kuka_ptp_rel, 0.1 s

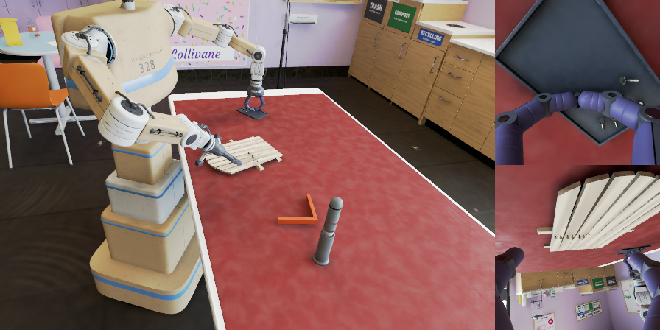R joints 71 40 -107 105 -15 -8 -9, 392 -57 107, 24 72 -65, -87 45 18, 110, tips 0 -64 146, 0 63 147. L joints 57 59 -77 52 -67 -4 102, 351 568 4, 0 1 -100, -93 -37 0, 1, tips 0 9 130, 0 -8 131. Torso joints 528. Base. Camera 693 -1058 758, -18 81 -56, 97 25 6

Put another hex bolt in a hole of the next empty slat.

L: PTP_REL {A1 0.44, A2 0.85, A3 0.43, A4 1.35, A5 -0.93, A6 -0.34, A7 0.49}
L: GRIP(0.0)
